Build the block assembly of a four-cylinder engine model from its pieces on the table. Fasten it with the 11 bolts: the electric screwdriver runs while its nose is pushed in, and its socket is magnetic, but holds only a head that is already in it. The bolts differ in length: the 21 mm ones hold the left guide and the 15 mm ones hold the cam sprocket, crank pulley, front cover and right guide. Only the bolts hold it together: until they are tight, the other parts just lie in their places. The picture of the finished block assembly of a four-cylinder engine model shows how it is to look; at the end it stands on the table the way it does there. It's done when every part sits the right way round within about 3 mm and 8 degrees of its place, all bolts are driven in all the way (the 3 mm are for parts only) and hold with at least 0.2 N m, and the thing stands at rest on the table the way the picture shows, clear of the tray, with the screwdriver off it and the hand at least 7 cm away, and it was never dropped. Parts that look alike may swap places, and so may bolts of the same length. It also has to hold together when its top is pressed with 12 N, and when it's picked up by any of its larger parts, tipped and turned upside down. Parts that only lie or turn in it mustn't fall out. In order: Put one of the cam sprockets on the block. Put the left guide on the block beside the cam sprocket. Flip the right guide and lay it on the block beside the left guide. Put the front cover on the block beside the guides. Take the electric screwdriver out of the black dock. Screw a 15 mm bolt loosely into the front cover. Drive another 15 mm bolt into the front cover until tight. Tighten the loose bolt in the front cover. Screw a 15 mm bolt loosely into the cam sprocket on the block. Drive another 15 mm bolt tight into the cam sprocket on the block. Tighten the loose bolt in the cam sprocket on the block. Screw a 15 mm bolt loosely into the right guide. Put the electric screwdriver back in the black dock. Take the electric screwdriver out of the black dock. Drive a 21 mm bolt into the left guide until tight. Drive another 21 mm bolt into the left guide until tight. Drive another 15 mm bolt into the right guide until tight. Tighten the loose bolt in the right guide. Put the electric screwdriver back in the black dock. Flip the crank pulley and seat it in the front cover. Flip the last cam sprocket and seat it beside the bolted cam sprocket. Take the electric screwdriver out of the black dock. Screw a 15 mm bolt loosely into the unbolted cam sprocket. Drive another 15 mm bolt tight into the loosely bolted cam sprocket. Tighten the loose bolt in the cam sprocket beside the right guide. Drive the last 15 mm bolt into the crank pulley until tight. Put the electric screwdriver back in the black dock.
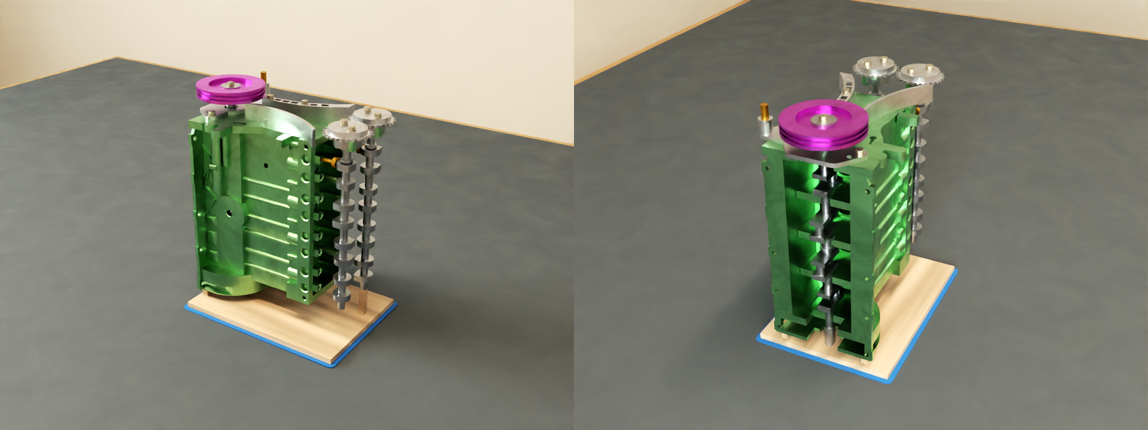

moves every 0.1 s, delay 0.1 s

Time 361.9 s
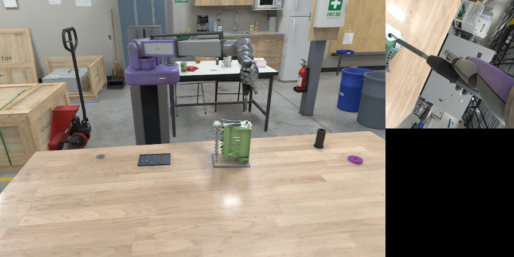C525 R546574511435541436573513433000t566596579i521546590m505537585r489534579l472541575e539548577

R499507501
R498502501
hold
R499498501
hold
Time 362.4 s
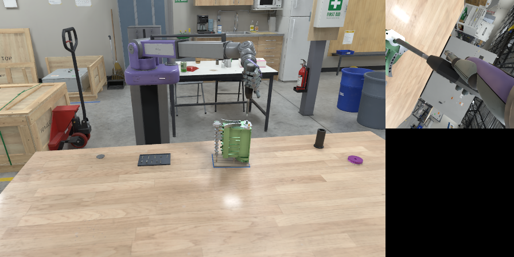C525 R548577511435541436574515435000t566596579i521546590m505537585r489534579l472541575e541550577

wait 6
Rr500499496
hold
hold
hold
hold
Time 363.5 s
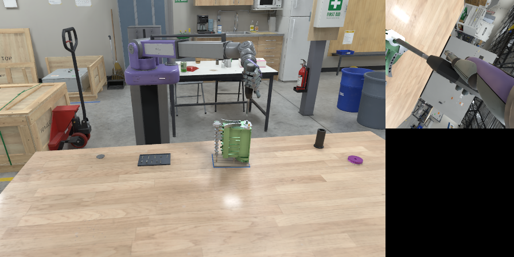C525 R548577511435541436574515435000t566596579i521546590m505537585r489534579l472541575e541550577

hold
hold
hold
hold
hold
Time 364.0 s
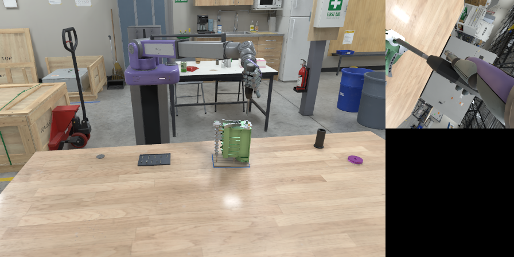C525 R548577511435541436574515435000t566596579i521546590m505537585r489534579l472541575e541550577

hold
hold
hold
hold
hold
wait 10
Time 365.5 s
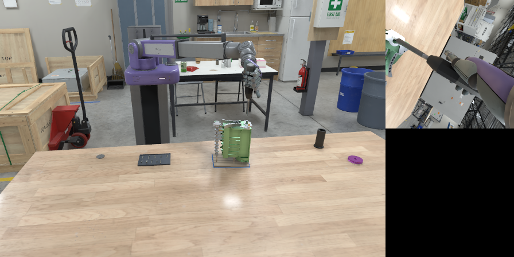C525 R548577511435541436574515435000t566596579i521546590m505537585r489534579l472541575e541550577

hold
hold
R499498501
R498501501
R497504500
R497505500
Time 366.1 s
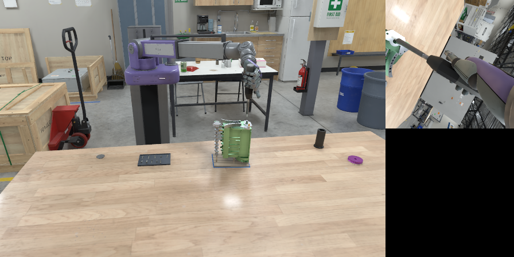C525 R548578510435542436574515435000t566596579i521546590m505537585r489534579l472541575e540551577

R497506500
R497506501501500500500
R497505501
R498502501
hold
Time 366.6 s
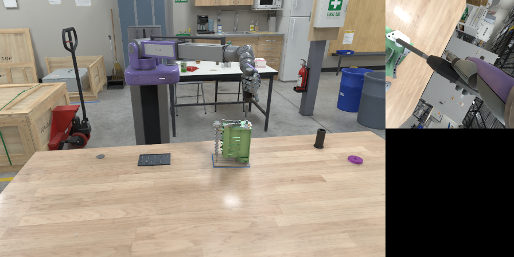C525 R547582510435541436574516435000t566596579i521546590m505537585r489534579l472541575e540554576

hold
hold
hold
hold
hold
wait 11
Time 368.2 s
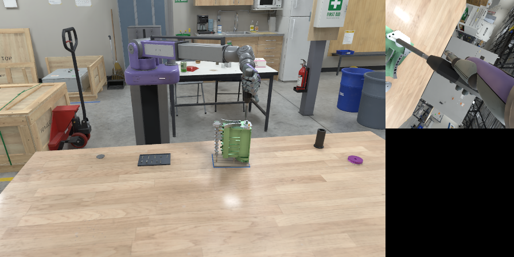C525 R547582510435542436574516435000t566596579i521546590m505537585r489534579l472541575e540554576

hold
hold
hold
hold
hold
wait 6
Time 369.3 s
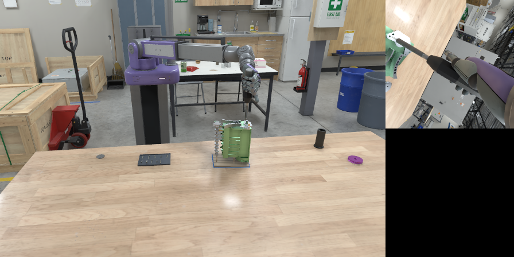C525 R547582510435542436574516435000t566596579i521546590m505537585r489534579l472541575e540554576

hold
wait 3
R498498502
R498499502
hold
R499500501
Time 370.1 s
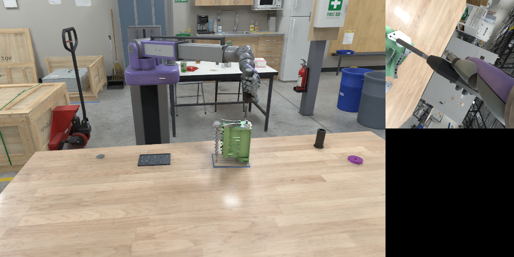C525 R547582510435542436574516435000t566596579i521546590m505537584r489534579l472541575e539554576

hold
hold
R499499502
hold
R499499502
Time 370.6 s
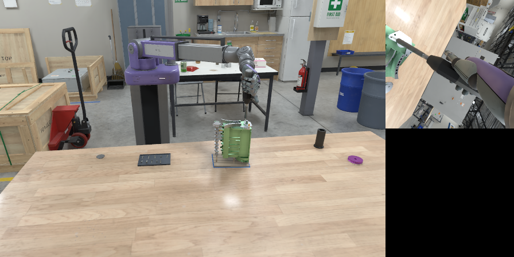C525 R547583510435542436574516435000t566596579i521546590m505537584r489534579l472541575e539555577

R499499502
hold
R499499501
R499499501
R499499501
